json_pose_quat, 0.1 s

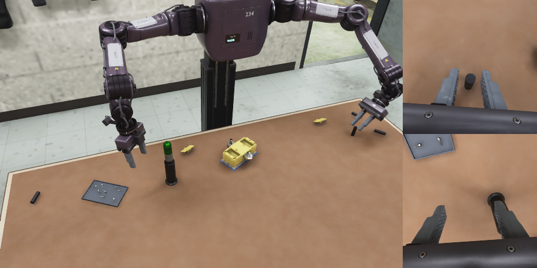R 471 -517 923, 9 11 -99, -77 64 0, 66. L 466 451 818, 11 -70 -70, -99 -17 1, 30. Base. Camera 1326 -548 1736, -72 23 -65, 31 95 -1
{"right": {"position": [0.471, -0.517, 0.923], "rotation": [0.063, -0.422, 0.904, 0.032], "gripper": 0.066}, "left": {"position": [0.466, 0.451, 0.818], "rotation": [0.251, 0.707, -0.594, 0.291], "gripper": 0.030}, "base": [0.000, 0.000, 0.000]}

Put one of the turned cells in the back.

{"left": {"position": [0.466, 0.450, 0.808], "rotation": [0.250, 0.707, -0.593, 0.292]}}
